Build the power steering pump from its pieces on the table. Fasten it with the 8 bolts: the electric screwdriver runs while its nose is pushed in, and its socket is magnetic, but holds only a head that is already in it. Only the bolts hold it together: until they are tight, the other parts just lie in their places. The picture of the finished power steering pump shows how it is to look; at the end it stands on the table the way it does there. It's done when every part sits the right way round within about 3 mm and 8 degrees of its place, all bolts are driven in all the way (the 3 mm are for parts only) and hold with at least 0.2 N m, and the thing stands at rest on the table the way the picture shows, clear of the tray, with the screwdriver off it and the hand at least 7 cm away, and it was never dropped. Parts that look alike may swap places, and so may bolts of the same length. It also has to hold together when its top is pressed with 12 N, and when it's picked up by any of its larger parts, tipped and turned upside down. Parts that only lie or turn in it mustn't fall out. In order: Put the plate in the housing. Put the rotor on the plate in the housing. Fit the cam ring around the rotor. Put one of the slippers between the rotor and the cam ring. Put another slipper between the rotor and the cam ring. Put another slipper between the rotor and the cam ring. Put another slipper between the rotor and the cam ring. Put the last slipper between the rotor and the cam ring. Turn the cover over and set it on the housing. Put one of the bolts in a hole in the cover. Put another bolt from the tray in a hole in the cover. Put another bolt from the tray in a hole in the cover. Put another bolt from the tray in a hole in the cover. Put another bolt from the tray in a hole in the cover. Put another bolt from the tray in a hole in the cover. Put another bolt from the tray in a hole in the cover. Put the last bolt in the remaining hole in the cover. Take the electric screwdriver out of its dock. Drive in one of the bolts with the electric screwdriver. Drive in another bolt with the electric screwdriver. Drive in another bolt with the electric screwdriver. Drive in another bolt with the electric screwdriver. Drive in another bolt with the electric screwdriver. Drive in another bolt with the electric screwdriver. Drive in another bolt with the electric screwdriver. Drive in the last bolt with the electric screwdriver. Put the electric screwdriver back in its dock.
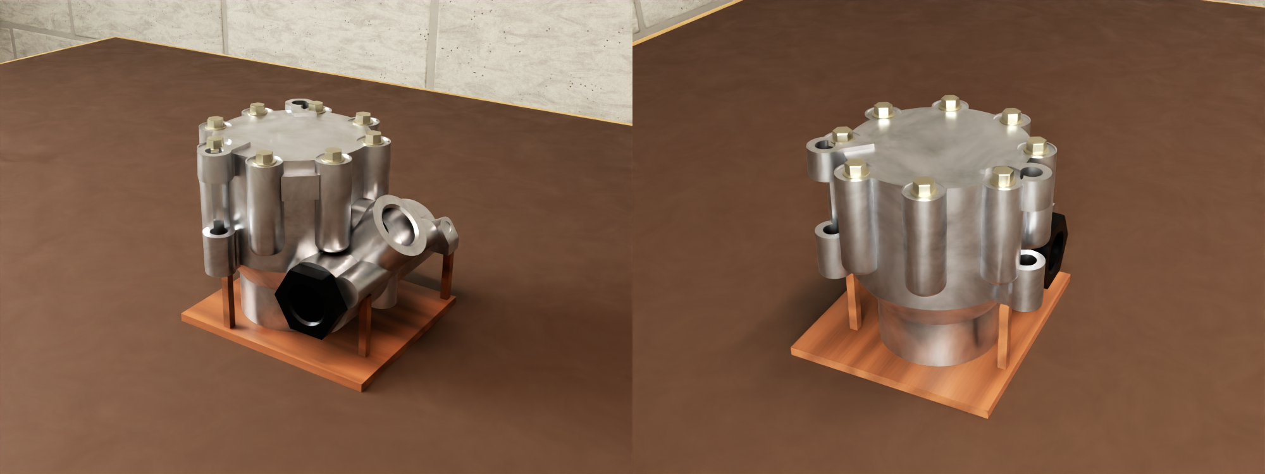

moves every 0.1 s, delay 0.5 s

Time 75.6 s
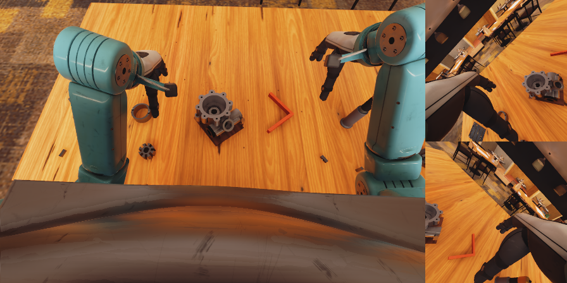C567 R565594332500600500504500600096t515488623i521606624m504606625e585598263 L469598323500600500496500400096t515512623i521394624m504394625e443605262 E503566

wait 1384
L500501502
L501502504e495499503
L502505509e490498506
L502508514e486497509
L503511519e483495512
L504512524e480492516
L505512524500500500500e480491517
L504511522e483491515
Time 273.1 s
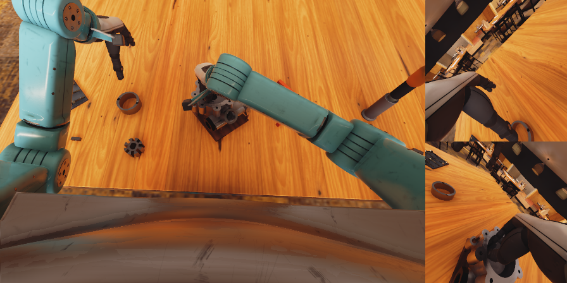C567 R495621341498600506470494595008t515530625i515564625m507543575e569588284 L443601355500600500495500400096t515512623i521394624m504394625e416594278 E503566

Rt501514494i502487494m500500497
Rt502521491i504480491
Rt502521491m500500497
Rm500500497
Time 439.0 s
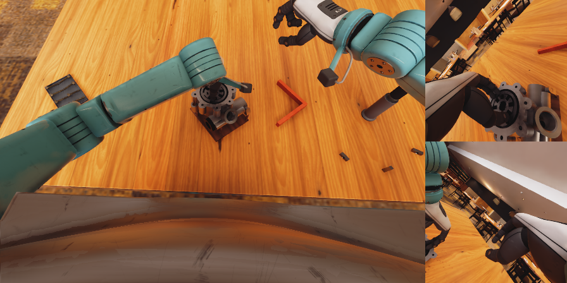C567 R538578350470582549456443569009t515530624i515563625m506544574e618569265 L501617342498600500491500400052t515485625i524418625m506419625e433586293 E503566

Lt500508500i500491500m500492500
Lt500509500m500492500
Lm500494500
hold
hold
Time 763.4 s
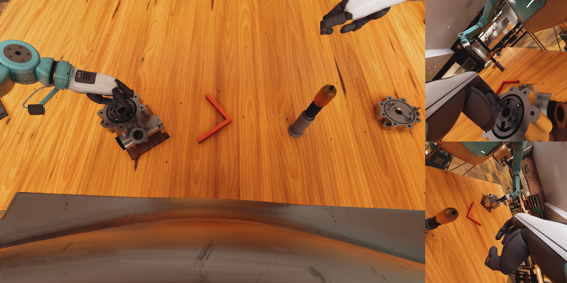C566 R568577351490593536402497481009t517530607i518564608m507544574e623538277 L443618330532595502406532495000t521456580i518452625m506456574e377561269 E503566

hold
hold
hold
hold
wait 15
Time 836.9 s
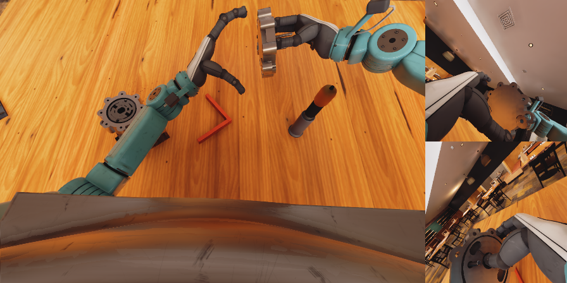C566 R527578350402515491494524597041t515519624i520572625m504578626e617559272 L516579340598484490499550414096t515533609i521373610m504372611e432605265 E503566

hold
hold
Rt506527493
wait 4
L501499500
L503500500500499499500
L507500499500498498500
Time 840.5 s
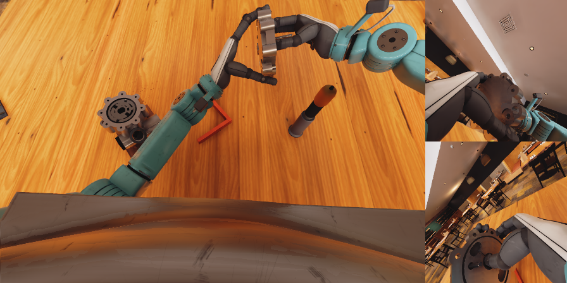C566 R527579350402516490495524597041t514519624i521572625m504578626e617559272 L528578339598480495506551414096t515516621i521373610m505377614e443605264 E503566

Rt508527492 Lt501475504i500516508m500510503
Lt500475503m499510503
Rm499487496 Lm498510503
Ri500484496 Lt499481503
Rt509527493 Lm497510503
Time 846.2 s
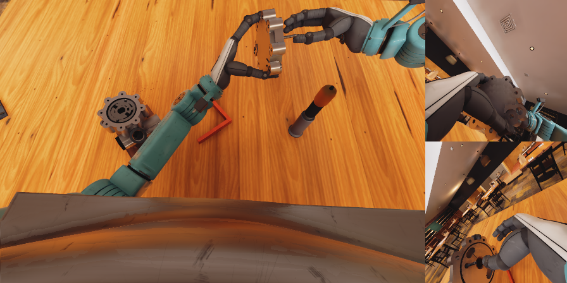C566 R541575350402516490494524597048t515516624i521578625m504579625e621558266 L528578339598480495506551414096t514501625i519382615m503382616e443605264 E503566

hold
hold
hold
hold
Lm496509503
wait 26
Lm496510503
hold
hold
hold
hold
hold
hold
hold
hold
hold
hold
hold
hold
Li505503502
Lt502482502
hold
hold
hold
hold
hold
hold
hold
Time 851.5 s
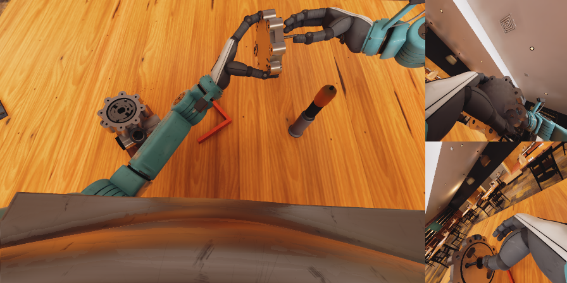C566 R541575350402516490494524597048t515516624i521578625m504579625e621558266 L528578339598480495506551414096t513501625i519381614m503383617e443605264 E503566

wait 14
R501500500
R505500500 L497499499500501502500
R509500500 L493500499500503504500
R516500501e504496496 L488500499500505506500
R522501501 L483501499500507508500
R530503502 L477502499500509511500
R534504502 L472502499500511513500
R531505502 L470503499501512514500
R526505502 L469503499501513514500
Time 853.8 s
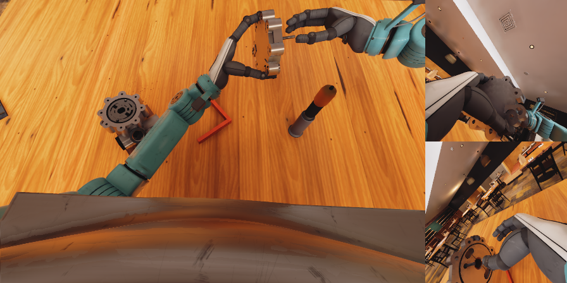C566 R543575350402516490494524597048t515516624i521578625m504579625e621558265 L527578339598482493503551414096t513501625i519381614m503383617e440605265 E503566

R519504501 L469502499502513515500m497508502
R512502501 L469501499503512515500
R505501500 L470501498503512514500
L470502498504513514500
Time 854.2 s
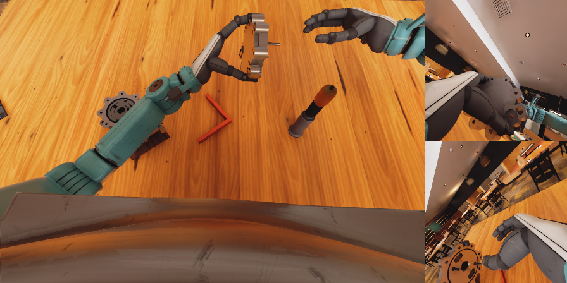C566 R555576351402516490494524597048t515516624i521578625m504579625e622557262 L518580338598497481485549414096t513501625i519381614m503383617e422600273 E503566

L470501499505513514500
R500500500 L470501499505512514500
L471502498506512514500
L471502498506513513500
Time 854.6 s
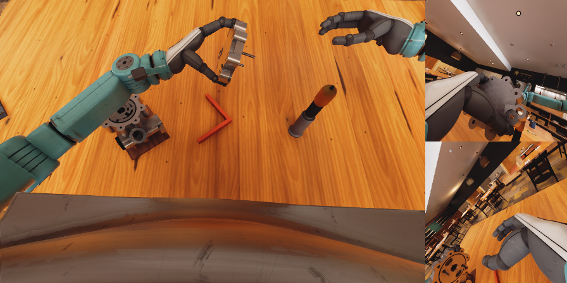C566 R564578352402515490494524597048t515516624i521578625m504579625e623558261 L505582337591518464459545421096t513501625i519381614m503383617e405589282 E503566

L471501498507513513500
L470501497508513513500
L471501497508513513500t502482502
L471502497509512512500
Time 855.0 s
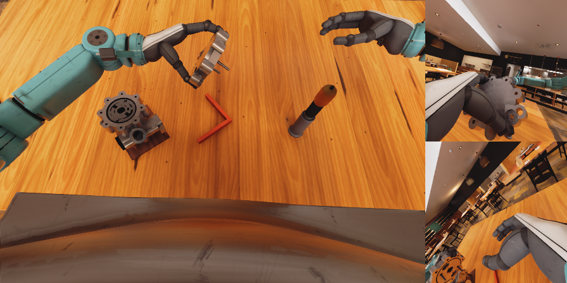C566 R564578352402515490494524597048t515516624i521578625m504579625e623558261 L492584336578538450437539433096t513501625i519381614m503383617e397579288 E503566

L472503497509512511500e494482506
L472504497510513511500
L472504497510513511500
L472504496511513510500
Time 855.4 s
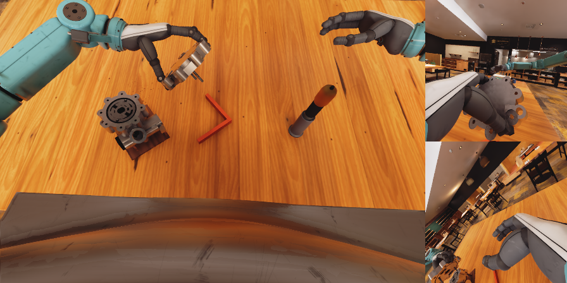C566 R564578352402516490494524597048t515516624i521578625m504579625e622558261 L479587334559556442420531449096t513501625i519381614m503383617e394571292 E503566

L472504496511513510500
L471504496512512510500
L472505496512512509500
L472506495512513508500t501482501m497509502
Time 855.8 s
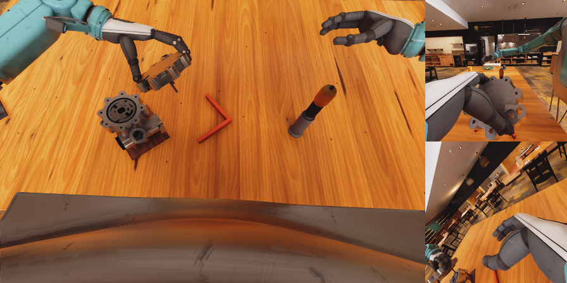C566 R564578352402516490494524597048t515516624i521578625m504579625e622558261 L466589333537572442408522468096t513500625i519381614m503383617e392564294 E503566

L473508495512513507500
L473510495513513507500t500483501
L475512495513512506500
L478513495512511506500i506505502
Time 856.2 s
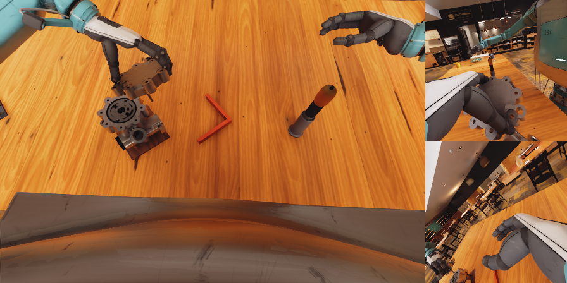C566 R564578352402516490494524597048t515516624i521578625m504579625e622558262 L453593332515585449401511489096t514500625i519380614m503383617e389560294 E503566

L482514496510509504500e490495491
L486514498508507503500
L491512499506505502500
L495509498503503501500t499484501
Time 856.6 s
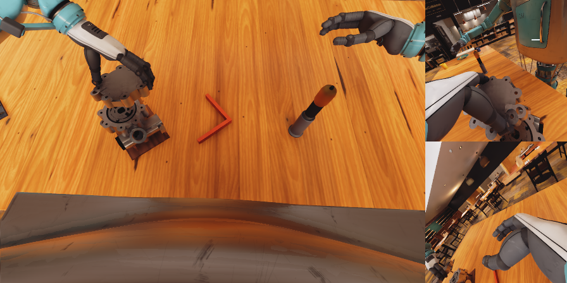C566 R564578352402516490494524597048t515516624i521578625m504579625e622558261 L441597331497593465400500508096t514499625i519380614m503383617e385557292 E503566

L498505499
L500503500
hold
hold
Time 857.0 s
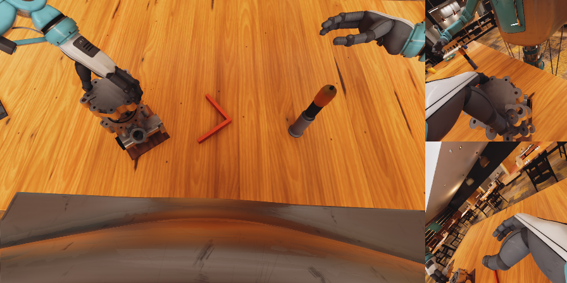C566 R564578352402516490494524597048t515516624i521578625m504579625e622558262 L432604330487597480403491521096t514499625i519380613m503383617e381556287 E503566

L500497500
hold
hold
hold
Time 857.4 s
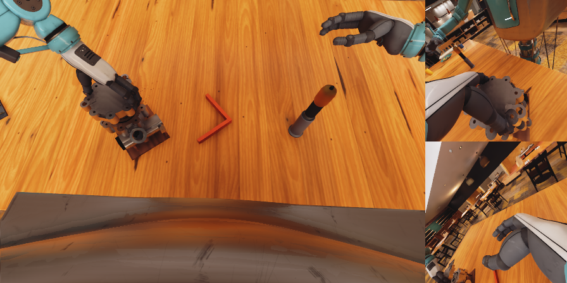C566 R564578352402516490494524597048t515516624i521578625m504579625e622558262 L431608330486597483403490524096t514499625i519380613m503383617e380557286 E503566

hold
hold
hold
hold
hold
hold
hold
hold
hold
hold
hold
hold
hold
Lt499484501
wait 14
L500498500501501500500
L500499500
L500500500
L500501500
L501501500
L501501500500501500500
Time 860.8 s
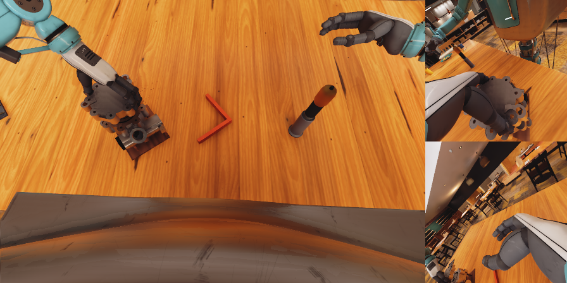C566 R564578352402516490494524597048t515516624i521578625m504579625e622558262 L431608330486597483403490523096t513499625i519380613m503383617e380557286 E503566

L500501500
L500501500
L500501500
L500502500i506505503
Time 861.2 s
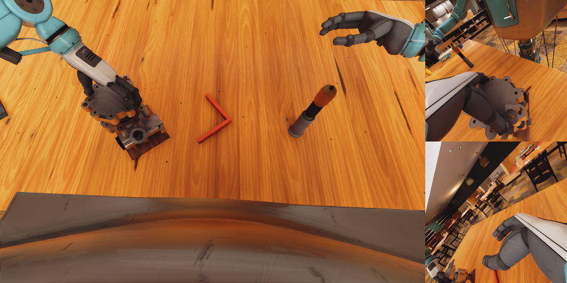C566 R564578352402516490494524597048t515516624i521578625m504579625e622558262 L431609330485598484404489524096t513499625i519380613m503383617e380557286 E503566

L500502500
L500503499
L500503500
L500503500
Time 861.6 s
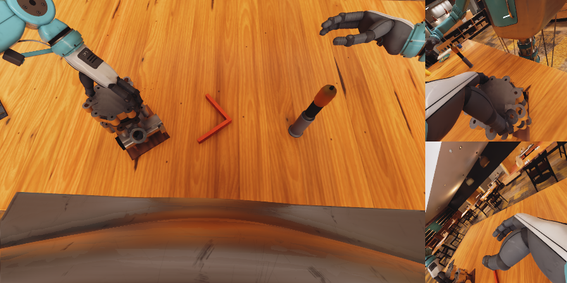C566 R564578352402516490494524597048t515516624i521578625m504579625e622558262 L431610330485597484404489525096t513499625i519380613m503383617e381558287 E503566

L501502500500499499500
L501502500t500486501
L500502500
L500500500t503487501i499511504m502501499
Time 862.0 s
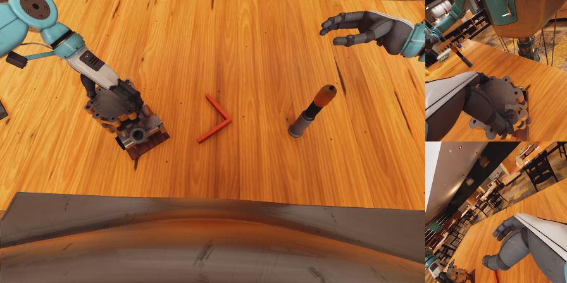C566 R564578352402516490494524597048t515516624i521578625m504579625e622558262 L431612330485597484404489525096t513499625i520380613m503383617e381558286 E503566

Lt503486501
hold
hold
Lt501483501i501512506m500507504
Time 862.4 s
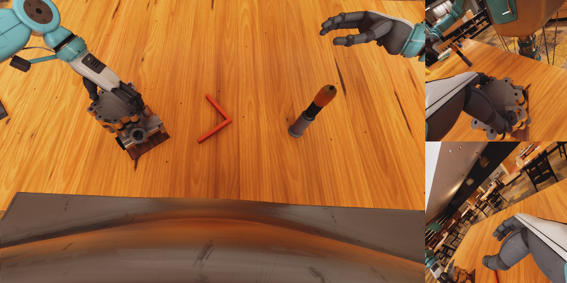C566 R564578352402516490494524597048t515516624i521578625m504579625e622558262 L431613330486598483403490524096t512495626i522380614m502385618e381559286 E503566

hold
hold
Lt501481500
hold
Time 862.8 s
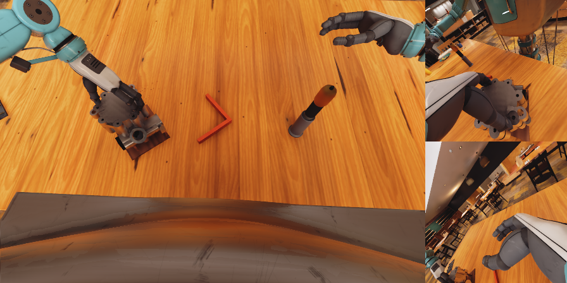C566 R564578352402516490494524597048t515516624i521578625m504579625e622558262 L431614330486598484403490524095t514494626i519385616m504384616e381559286 E503566

hold
Lt502480500
hold
hold
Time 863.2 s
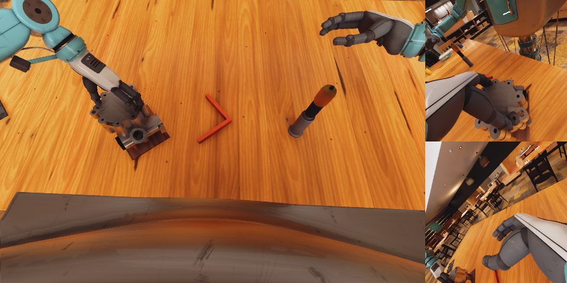C566 R568578351402516489493524597048t515516624i521578625m504579625e627558261 L435614328487598483403491523094t514495627i519386618m504385619e386560284 E503566

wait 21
Li501510504m499505501
hold
Lt502480500
Li501511504
Lt502480500
hold
hold
hold
hold
hold
hold
Li501510504
hold
Lt502479500
hold
hold
hold
hold
hold
hold
hold
Lt502485500i501507502m499504501
Lt500496501i500502501m500501501
Lt500501500i500499500m500499500
Lt500501500i500498499m500498499
Lt500503500i501497498m500497498
Lt501503500i501497498m500496497
Lt501510497i501492494m500493494
Lt501521493i502488490m500490492
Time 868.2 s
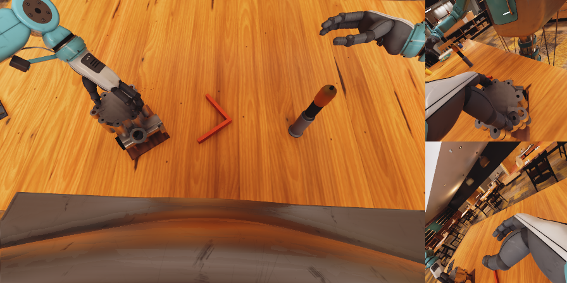C566 R568578351402516489493524597048t515516624i521578625m504579625e627558261 L435614328487598483403491524096t514496627i519385618m505384619e386559284 E503566

Lt503530486i502489491m500491493
Lt503526486i501494495
Lt501516489
Lt498505495
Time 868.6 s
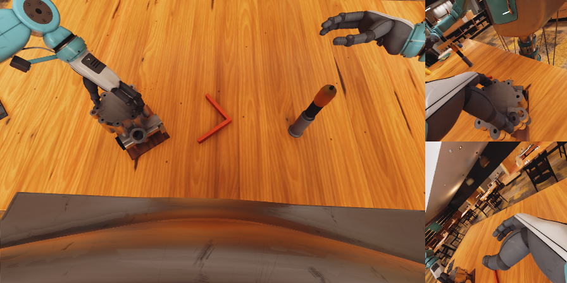C566 R568578351402516489493524597048t515516624i521578625m504579625e627558261 L435614328486598483403490523096t514499626i519382616m504380616e386559284 E503566

Lt498502497
Li500501502m500501502
Li500503503m500502503
hold
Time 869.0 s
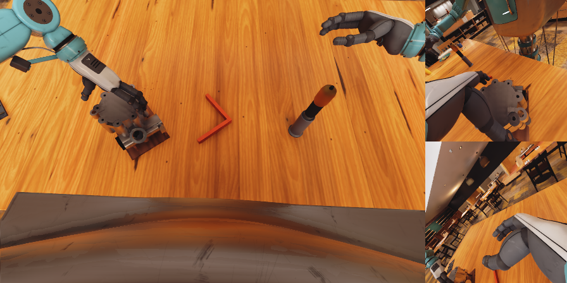C566 R568578351402516489493524597048t515516624i521578625m504579625e627558261 L435614328486598483403490524096t517530613i521370606m504370608e386559284 E503566

hold
hold
hold
hold
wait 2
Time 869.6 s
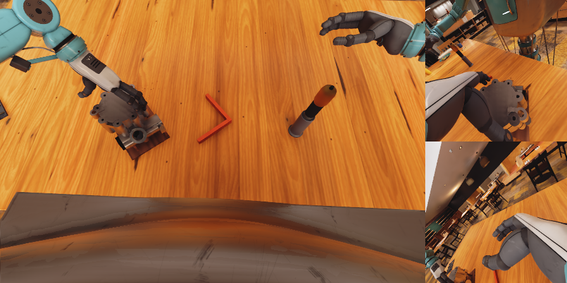C566 R568578351402516489493524597048t515516624i521578625m504579625e627558261 L435614328486598483403490523096t515534609i521373609m504372611e386559284 E503566

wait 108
L500498500
L500495500
L500490500
L500486501
L500482501
L500480500
L500482499
L500486500
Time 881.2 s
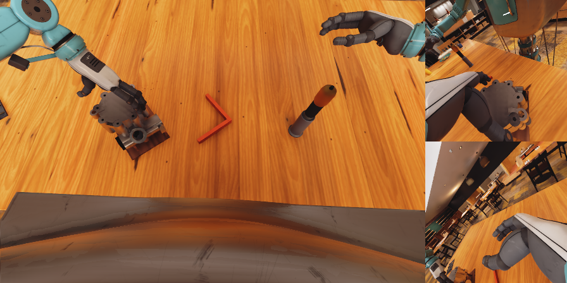C566 R568578351402516489493524597048t515516624i521578625m504579625e627558261 L435612328486598483403490524096t515534609i521373609m504372611e386559284 E503566

L500491500
L500494500
hold
hold
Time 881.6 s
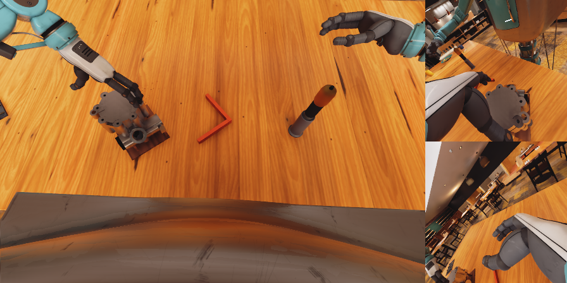C566 R568578351402516489493524597048t515516624i521578625m504579625e627558261 L435605328486598484403490523096t515534609i521373609m504372611e385557284 E503566

hold
hold
hold
hold
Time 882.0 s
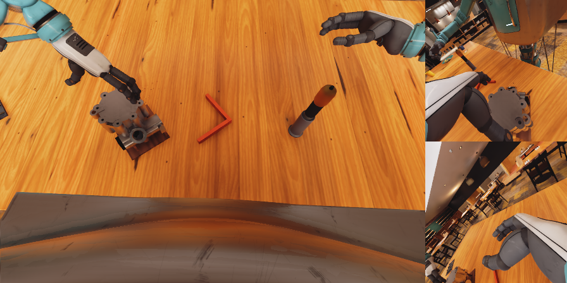C566 R568578351402516489493524597048t515516624i521578625m504579625e627558261 L435601328486598483403490523096t515534609i521373609m504372611e384555284 E503566

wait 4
B500504500
B500513500
B500523500
B500532500
B500541500
B500548500
B500555500
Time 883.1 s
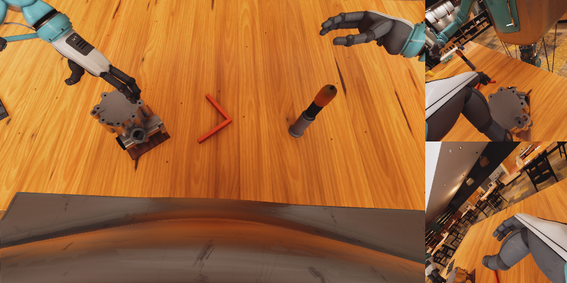C566 R568578351402515490493524597048t515516624i521578625m504579625e627558261 L435601328486598483403490523096t515534609i521373609m504372611e384555284 E503566

B500560500
B500564500
B500567499
B500569499
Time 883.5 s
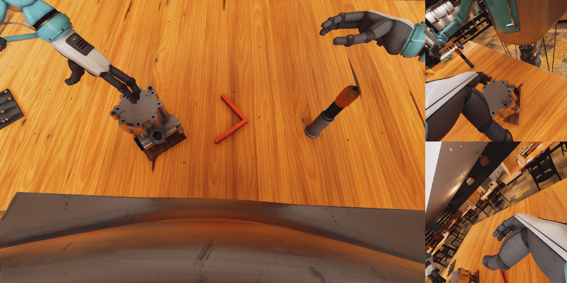C566 R565577351402515490494524597048t515516624i521578625m504579625e626557261 L432600328486598483403490524096t515534609i521373609m504372611e383554285 E503566

B500568500
B499566500
B499563500
B500560500
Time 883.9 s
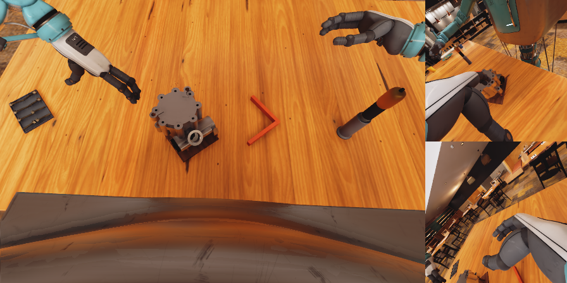C567 R566580348402515489493524597048t515516624i521578625m504579625e629560258 L433602324486598483403490523096t515534609i521373609m504372611e386557280 E503566

B500554500
B500547500
B500539500
B500530500
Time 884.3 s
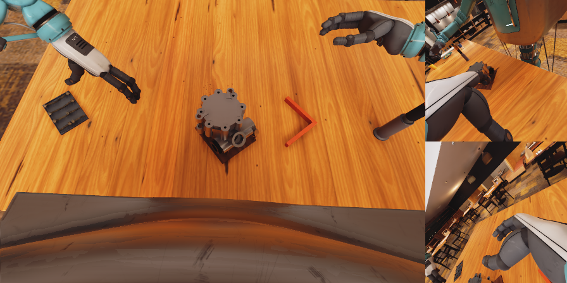C566 R562579350402516490494524597048t515516624i521578625m504579625e625559259 L429602327486598483403490524096t515534609i521373609m504372611e382556284 E503566

B500521500
B500512500
hold
hold
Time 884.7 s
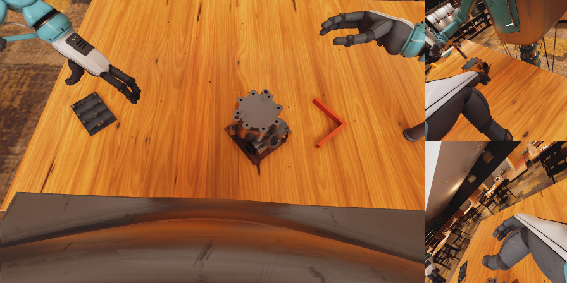C567 R563580346402516489493524597048t515516624i521578625m504579625e625560256 L430603323486598483403490523096t515534609i521373609m504372611e382557280 E503566

hold
hold
hold
hold
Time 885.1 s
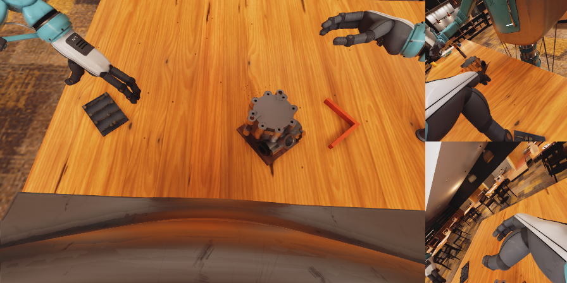C566 R567579345402516489493524597048t515516624i521578625m504579625e626559255 L434602322486598483403490523096t515534609i521373609m504372611e383556279 E503566

hold
hold
hold
hold
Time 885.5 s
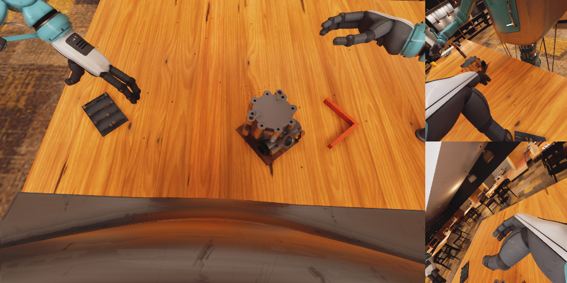C566 R567578349402516489493524597048t515516624i521578625m504579625e626558259 L434601325486598483403490523096t515534609i521373609m504372611e383555281 E503566

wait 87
Lt500497503i499504504m499511504
Lt501491508i497511509m499547503
Lt499484512i495514511m501574482
Lt501483511i496515510m503567462
Lt502487507i497513507
Lt500493503m502511481
Lm500502493
Lm500501495
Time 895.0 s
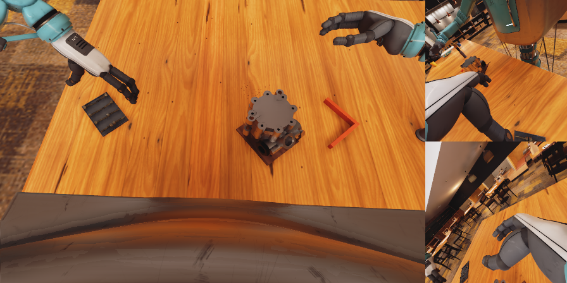C566 R567578349402516489493524597048t515516624i521578625m504579625e626558259 L434601325486598483403490523096t515531612i520377613m503389616e383555281 E503566

hold
Lm500501498
hold
hold
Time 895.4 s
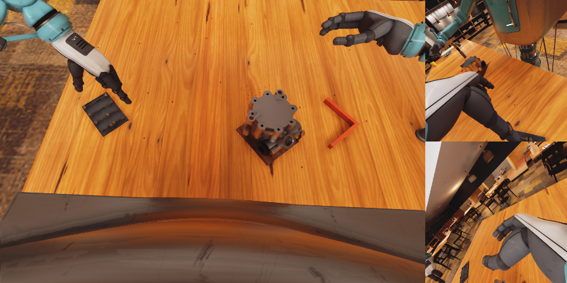C566 R567578349402516489493524597048t515516624i521578625m504579625e626558259 L434601325486598483403490523074t516514623i515394624m506455579e383555281 E503566

Lt500498501i500503501
L499502500500501500500t500493502i500508501
L498504500500502500500t500488502i500513501
L495508500500504499500t500488501
L492512500501507499500t500490500i500505498
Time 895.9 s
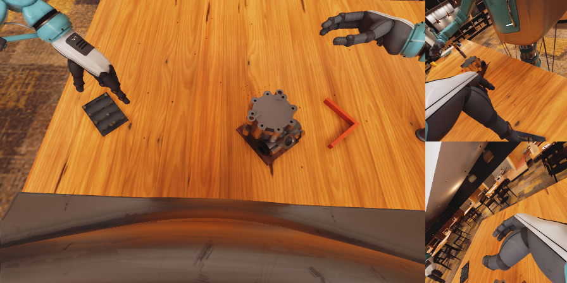C566 R567578349402516489493524597048t515516624i521578625m504579625e626558259 L434601325486598483403490523072t515513623i515396624m506456574e383555281 E503566

L489517501501509498500i500506490
L487521501501511498500t500497497i501510483
L485523501501512498500t500494493i501510484
L484523501501512498500t500489485i501509490
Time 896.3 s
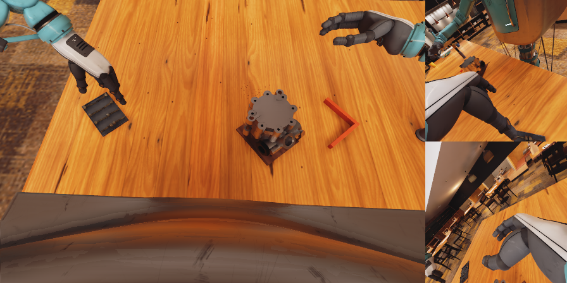C566 R567578349402516489493524597048t515516624i521578625m504579625e626558259 L433602325486598484404490525058t515505625i515408627m506456574e383555281 E503566

L484524501501513498500t500490484i501510497
L484525501501513498500t500491488i501510499
L485525500501513498500t501490494i501512500
L487526501501513498500t501490498i500505500
